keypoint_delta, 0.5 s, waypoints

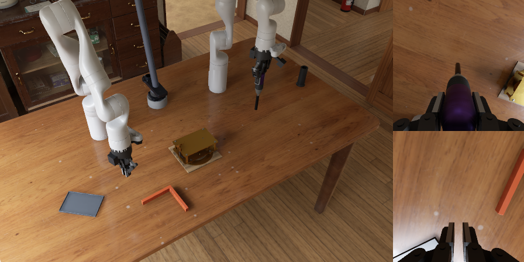R -268 1072 910, 1 100 0, 79 -1 -62, 10. L 266 897 1269, 0 100 -2, -59 -2 -81, 34. Camera 1194, 0 69 72, 100 0 0

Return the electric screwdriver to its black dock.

R500500500500500500500500500 L635492629516501531481500472
